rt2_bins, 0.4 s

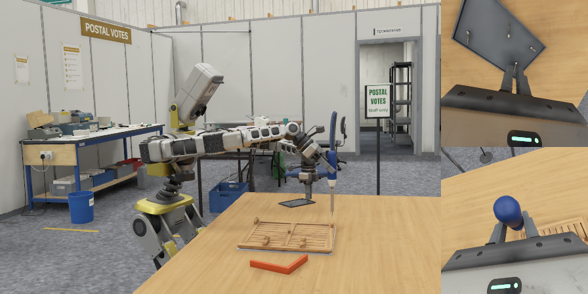R 707 35 232, 69 21 -70, 29 -96 0, 33. L 455 393 30, 0 0 -100, 2 100 0, 9. Base. Camera 1326 -1593 529, -56 82 -12, 83 56 -4

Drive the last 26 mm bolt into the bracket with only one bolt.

0 128 127 123 128 128 128 200 128 127 120 128 128 126 233 128 128 128
